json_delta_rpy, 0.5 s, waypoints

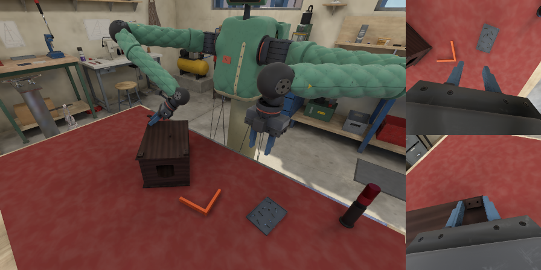R 671 -143 951, 54 -55 -64, -71 -70 0, 43. L 678 447 1082, 0 0 -100, 10 100 0, 44. Base. Camera 1141 603 1434, -63 -53 -56, -65 76 1

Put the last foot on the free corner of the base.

{"right": {"position": {"x": -8.3, "y": -14.5, "z": 24.5}, "rotation": {"roll": 0.3, "pitch": 0.4, "yaw": 0.5}}, "left": {"position": {"x": -0.1, "y": 0.2, "z": 0.4}}, "base": {"forward": 0.1, "left": 0.0, "turn_left": 0.0}}
